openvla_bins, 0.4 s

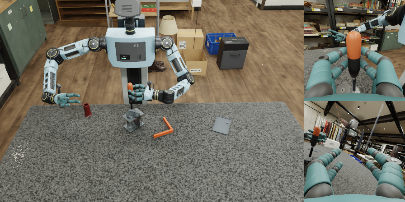R -442 -4 1402, 83 6 -55, -55 21 -81, 59, tips 19 -38 131, 19 37 131, -19 37 131, -19 -37 130. L -120 -56 1464, -97 -14 19, 24 -62 75, 24, tips 19 19 131, 19 -21 130, -19 -21 131, -19 19 131. Base. Camera 1146, 0 -77 -63

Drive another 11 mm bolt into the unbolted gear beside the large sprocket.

128 128 128 128 128 128 136 128 128 128 128 128 128 128 128 128 128 128 128 128 130 129 128 128 128 22 128 128 128 128 128 128 128 128 128 128 128 128 128 128 128
